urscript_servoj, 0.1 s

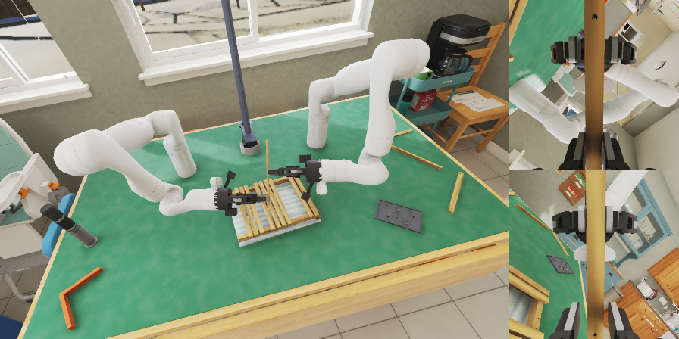R joints -13 65 -16 129 -102 78 64, 451 -35 172, 26 97 0, 63 -17 76, 27. L joints -3 54 -5 111 -75 90 34, 400 25 228, -26 -97 0, 63 -17 76, 15. Camera 908 -95 795, -69 8 -72, 21 97 -10
servoj([-0.2301, 1.1274, -0.2773, 2.2429, -1.7761, 1.3654, 1.1200]) # right
rq_move(175) # right
servoj([-0.0507, 0.9491, -0.0950, 1.9374, -1.3019, 1.5637, 0.5910]) # left
rq_move(211) # left

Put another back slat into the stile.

servoj([-0.2305, 1.1248, -0.2778, 2.2445, -1.7767, 1.3651, 1.1185]) # right
rq_move(255) # right
rq_move(254) # left
